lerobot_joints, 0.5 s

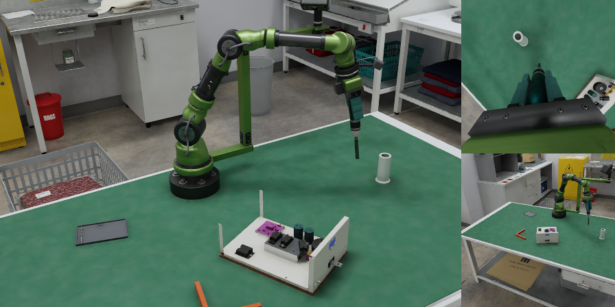R joints -50 23 2 71 -21 86 138, 308 406 285, 10 23 -97, 93 -37 1, 30. Camera 1417 -569 905, -79 40 -46, 47 88 -4
{"j1.pos": -50.1, "j2.pos": 22.9, "j3.pos": 1.5, "j4.pos": 71.2, "j5.pos": -21.4, "j6.pos": 85.5, "j7.pos": 137.7, "grip.pos": 32}

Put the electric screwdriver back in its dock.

{"j1.pos": -56.1, "j2.pos": 35.3, "j3.pos": 6.2, "j4.pos": 56.0, "j5.pos": -25.4, "j6.pos": 82.8, "j7.pos": 149.0, "grip.pos": 0}
